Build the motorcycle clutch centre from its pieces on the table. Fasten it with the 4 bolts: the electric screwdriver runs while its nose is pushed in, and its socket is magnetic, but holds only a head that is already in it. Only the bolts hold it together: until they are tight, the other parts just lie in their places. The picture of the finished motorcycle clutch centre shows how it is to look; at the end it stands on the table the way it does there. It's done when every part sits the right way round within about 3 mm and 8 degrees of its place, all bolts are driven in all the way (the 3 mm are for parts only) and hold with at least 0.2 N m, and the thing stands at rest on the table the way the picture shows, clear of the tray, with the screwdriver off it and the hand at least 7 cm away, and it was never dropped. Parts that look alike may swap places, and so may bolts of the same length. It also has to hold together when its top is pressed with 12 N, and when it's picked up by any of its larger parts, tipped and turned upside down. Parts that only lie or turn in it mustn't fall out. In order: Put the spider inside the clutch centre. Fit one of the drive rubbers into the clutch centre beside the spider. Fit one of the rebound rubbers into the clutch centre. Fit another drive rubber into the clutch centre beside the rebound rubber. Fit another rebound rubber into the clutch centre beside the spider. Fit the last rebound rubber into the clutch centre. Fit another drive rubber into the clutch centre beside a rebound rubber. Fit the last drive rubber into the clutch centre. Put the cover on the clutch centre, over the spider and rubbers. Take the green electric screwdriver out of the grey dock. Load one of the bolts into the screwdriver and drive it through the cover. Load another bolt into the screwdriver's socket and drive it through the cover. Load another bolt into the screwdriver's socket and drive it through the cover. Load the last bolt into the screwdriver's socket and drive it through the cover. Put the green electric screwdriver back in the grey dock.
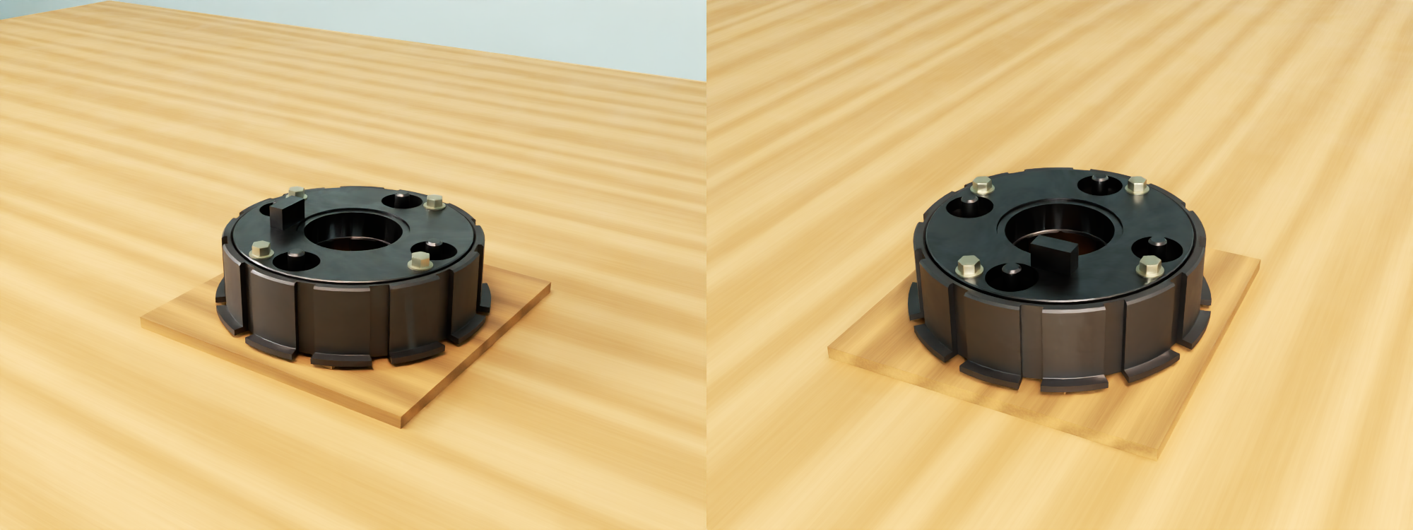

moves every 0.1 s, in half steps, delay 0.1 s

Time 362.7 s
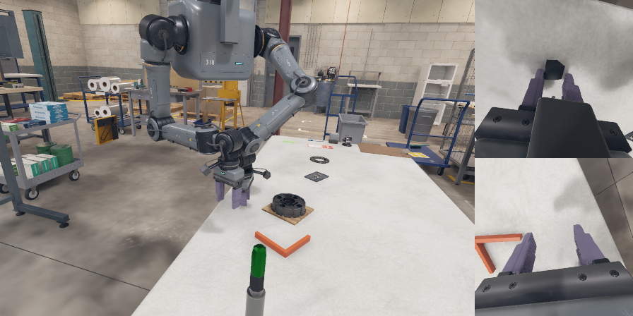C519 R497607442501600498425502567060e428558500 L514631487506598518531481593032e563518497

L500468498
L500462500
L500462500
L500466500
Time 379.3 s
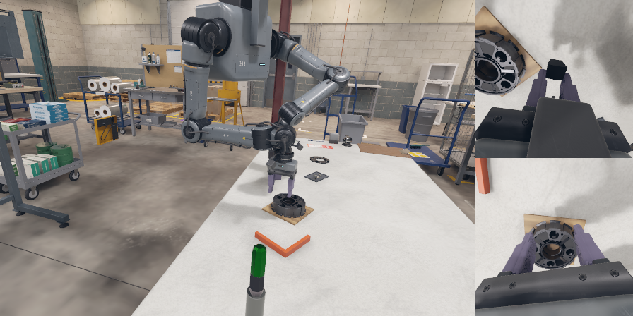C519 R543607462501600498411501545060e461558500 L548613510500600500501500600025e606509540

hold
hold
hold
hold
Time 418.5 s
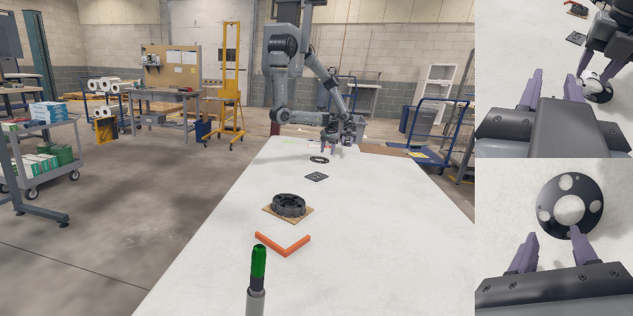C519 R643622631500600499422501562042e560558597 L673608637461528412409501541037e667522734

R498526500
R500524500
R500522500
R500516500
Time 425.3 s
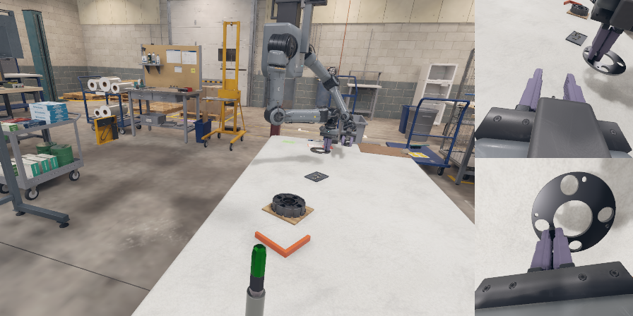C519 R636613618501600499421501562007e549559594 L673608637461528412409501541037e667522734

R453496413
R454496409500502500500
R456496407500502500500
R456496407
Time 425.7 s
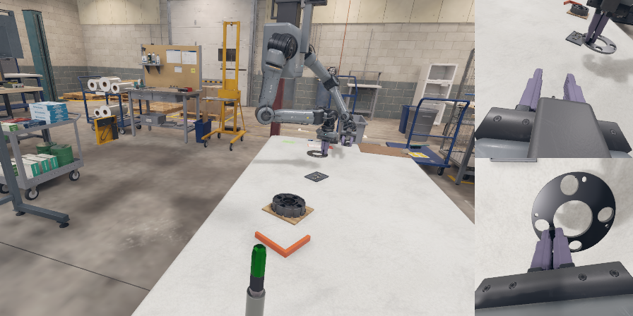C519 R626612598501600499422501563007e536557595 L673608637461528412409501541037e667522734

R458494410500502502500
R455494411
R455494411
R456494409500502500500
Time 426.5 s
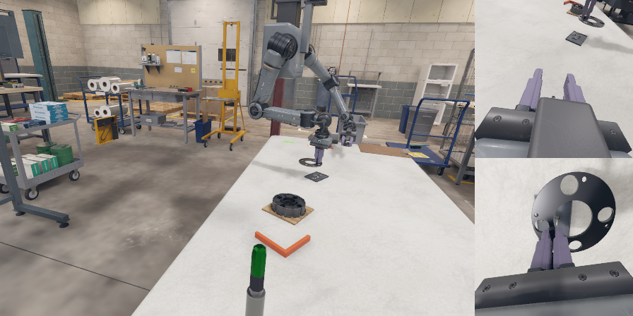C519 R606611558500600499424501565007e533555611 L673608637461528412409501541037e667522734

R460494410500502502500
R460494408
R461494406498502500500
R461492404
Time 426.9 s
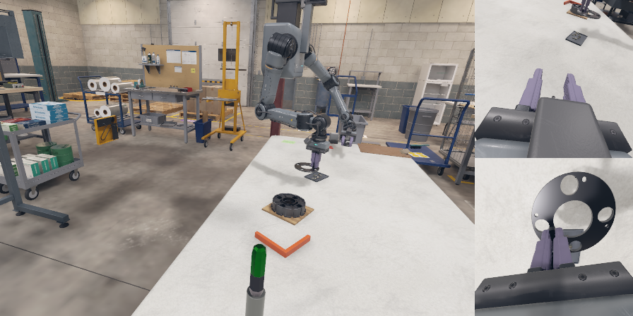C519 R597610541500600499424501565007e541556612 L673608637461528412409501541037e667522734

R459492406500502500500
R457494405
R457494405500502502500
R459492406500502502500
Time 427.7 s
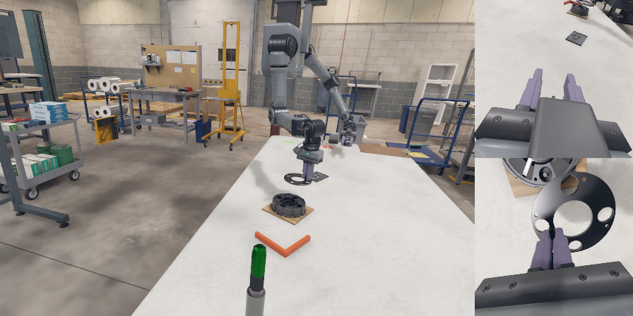C519 R577608500501600499426501567007e557558589 L673608637461528412409501541037e667522734

R459494412500502502500
R465496422
R472502436
R478508456
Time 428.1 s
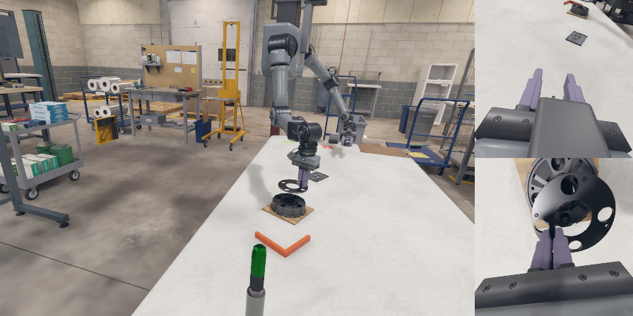C519 R568608480500600499426501568007e556555569 L673608637461528412409501541037e667522734

R485516476500502502500
R493520488
R499522498
R500520498
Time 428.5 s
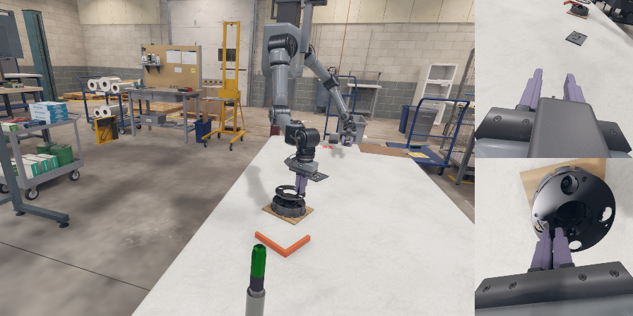C519 R566612477500600499427500568007e554554565 L673608637461528412409501541037e667522734

R500518500500500500500
R498512500
R500508500
hold
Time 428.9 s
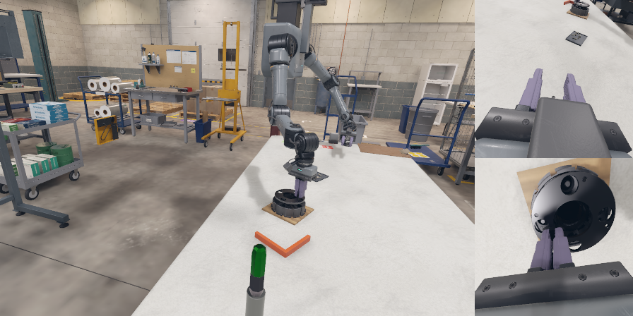C519 R566616477500600499427501568007e553554565 L673608637461528412409501541037e667522734

hold
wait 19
R498500500
R498502500
R498504500
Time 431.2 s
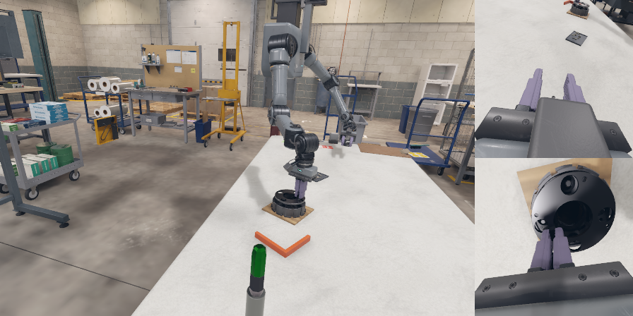C519 R566616477500600499427501568007e553554565 L673608637461528412409501541037e667522734

R500506500
R500506500
R500506500
R499506498
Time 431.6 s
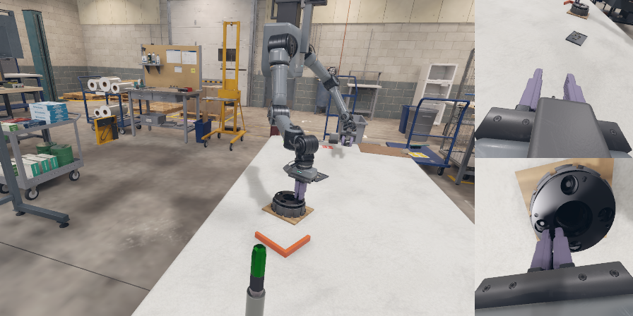C519 R566618477500600499427501568007e553554565 L673608637461528412409501541037e667522734

R499504498
R500502498501500502500
R500502498
R501500496499500504500
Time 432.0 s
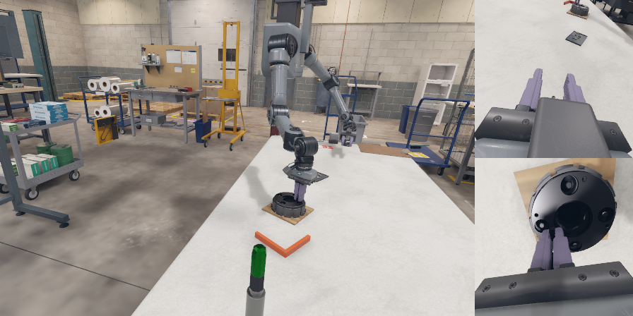C519 R566620477500600500427500568007e552553564 L673608637461528412409501541037e667522734

R501498496495500503500
R502498499494500499500
R501498502497500495500
R501498504499500494500
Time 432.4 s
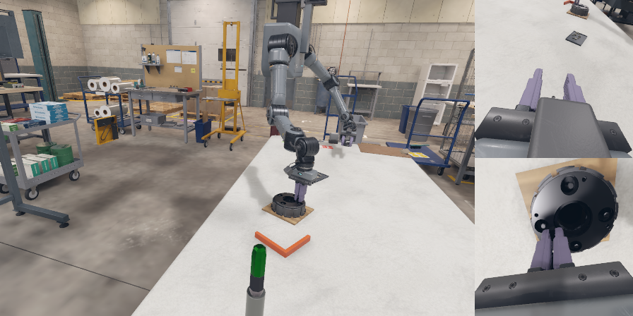C519 R566620476500600497427502568007e552554565 L673608637461528412409501541037e667522734

R499500504503500495500
R497500503507500497500
R496502501508500500500
R494502499507500504500
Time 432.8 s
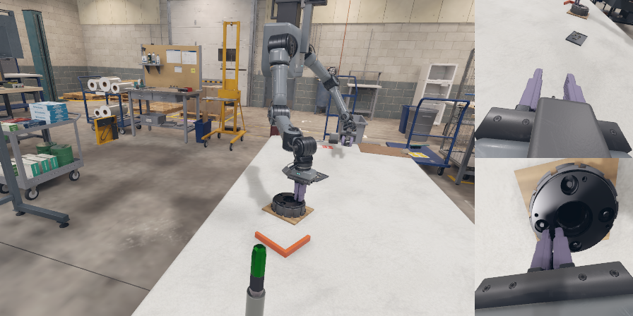C519 R566620477503600500427502568007e554553564 L673608637461528412409501541037e667522734

R497504497504500507500
R499504496500500508500
R501502496496500507500
R503498497493500504500
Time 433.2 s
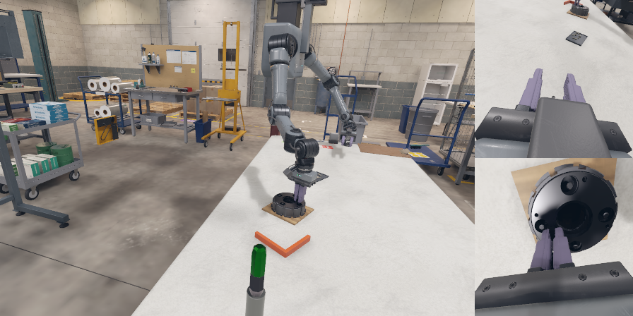C519 R566621477498600502427497568007e552553562 L673608637461528412409501541037e667522734

R503496497492500500500
R504496499493500496500
R504496501496500493500
R503496503499500494500
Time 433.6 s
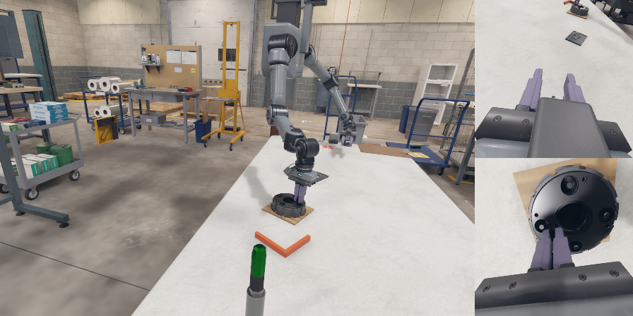C519 R566621477499600497427501568007e552554565 L673608637461528412409501541037e667522734

R501496504503500495500
R499498504507500497500
R497502503508500500500
R496504501507500504500
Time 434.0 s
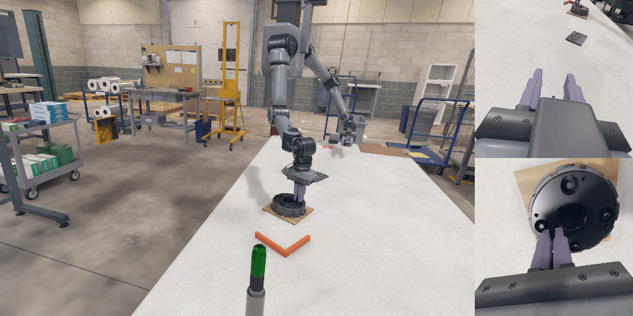C519 R566620477503600499427502568007e553553564 L673608637461528412409501541037e667522734

R496504499504500507500
R497502497501500506500
R499502496497500503500
hold
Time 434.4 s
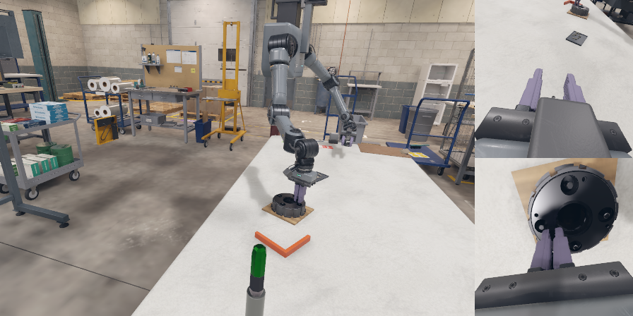C519 R566621477499600501427499568007e552553563 L673608637461528412409501541037e667522734

R501500496498500500500
R500500498
R500502498498500500500
R498502500
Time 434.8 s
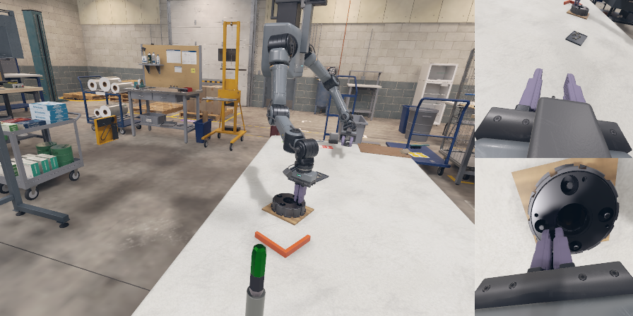C519 R566621477500600500427500568007e552553563 L673608637461528412409501541037e667522734

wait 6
R498500500
R498500500500500500514
R498500500500500500507
hold
hold
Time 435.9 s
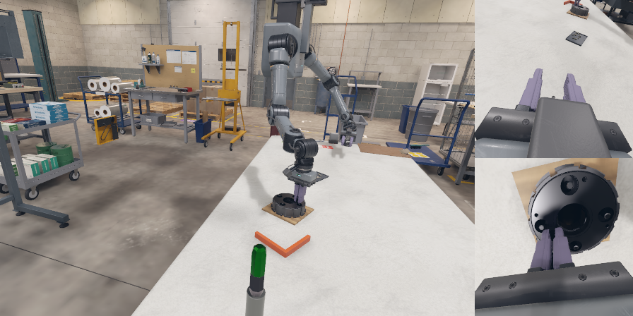C519 R566621477500600500427500568008e552553564 L673608637461528412409501541037e667522734

hold
hold
hold
R502496500
R500488500
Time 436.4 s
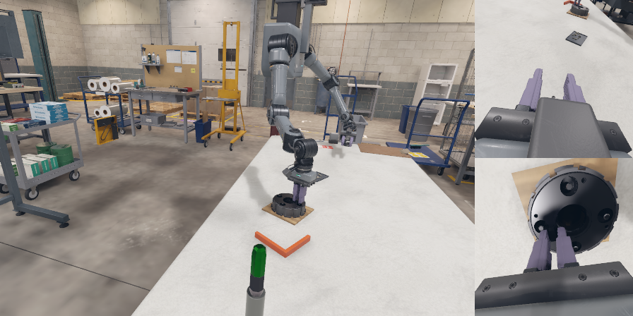C519 R566621477500600500427500568014e552553564 L673608637461528412409501541037e667522734

R500480500
R502474500
R502468500
R500464500
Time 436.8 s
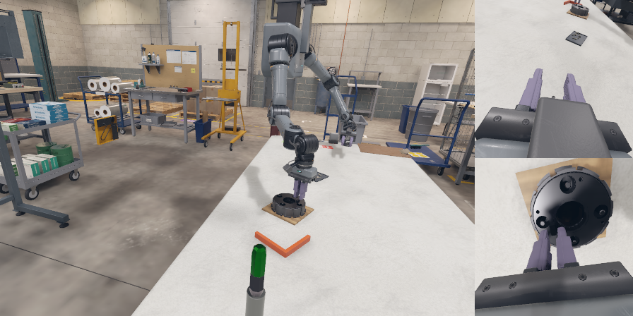C519 R566616477500600500427500568014e553554564 L673608637461528412409501541037e667522734

R500466500
R500472500
R500480500
R500490500
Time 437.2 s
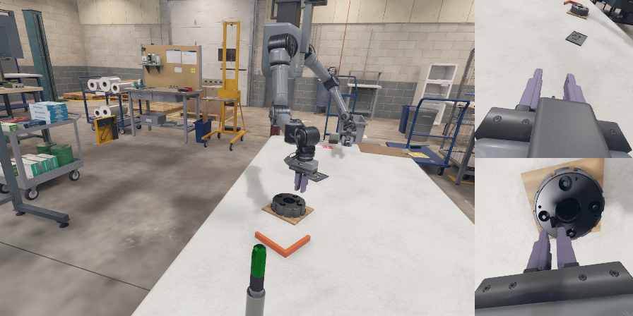C519 R566609477500600500427500568014e555554565 L673608637461528412409501541037e667522734

R500496500
hold
hold
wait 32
R500494500 L500492500
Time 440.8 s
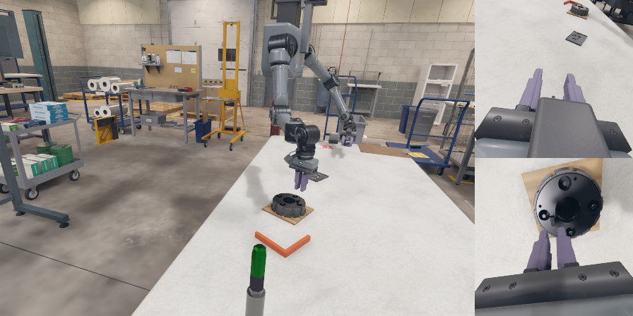C519 R566608477500600500427500568014e555554565 L673608637461528412409501541037e667522734

R500478500e499480504 L500478500e500478500
R502462500e499460504 L502464500e499462498
R502452499e498446501 L502452500e499450496
R500446500e500442502 L498446500e499444498
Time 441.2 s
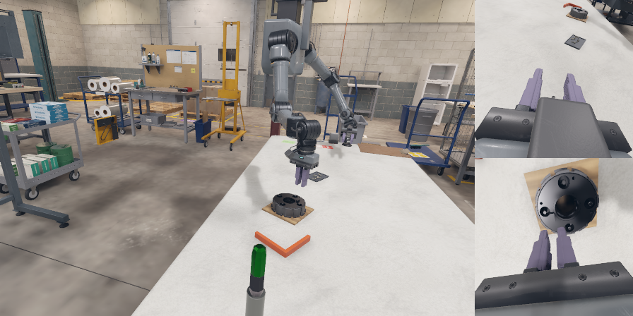C519 R566602477500600500427500568014e555550565 L673602637461528412409501541037e667517735

R498444500e500438502 L500444500e499442498
R500448500e498438501 L500448500e495446495
R500458500e495444503 L500458500e494456492
R500474500e495456503 L500474500e492470492
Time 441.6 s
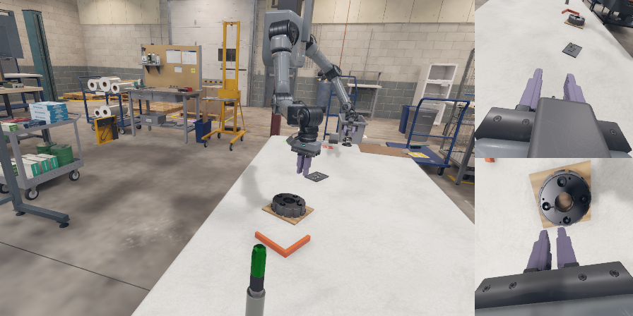C519 R566589477500600500427500569014e556537565 L673589637461528412409501541037e668503735

R500490502 L498490500
hold
hold
hold
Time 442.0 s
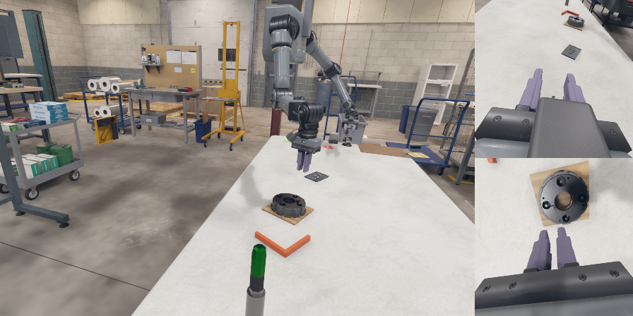C519 R566588477500600500427500568014e555534566 L673588637461528412409501541037e667502734

hold
hold
hold
B499496500
B498488500
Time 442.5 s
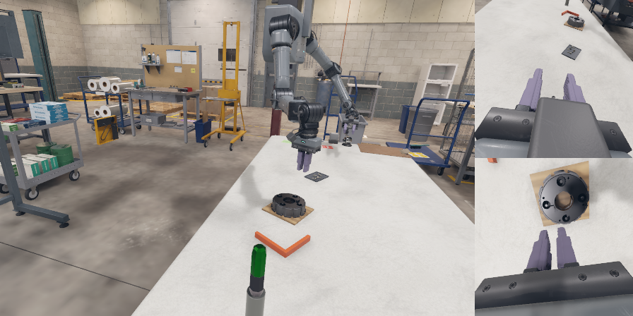C519 R566588477500600500427500568014e555534565 L673588637461528412409501541037e667502734

B497479500
B496471500
B495464500
B494457499
